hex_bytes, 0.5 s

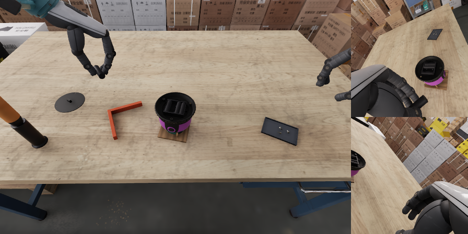R 346 247 291, -9 98 19, -41 -21 89, 29, tips 15 25 124, 24 69 125, 6 69 125. L -182 238 350, -4 99 -17, -81 -13 -57, 9, tips 15 -34 124, 23 -57 125, 6 -58 125. Base. Head 0 50. Camera 500, 0 77 64, 100 0 0

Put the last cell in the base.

800800800800800800B15800800800800800800800800800A263997C88AF67AC17FFF800800800800800800800800800800800800800800
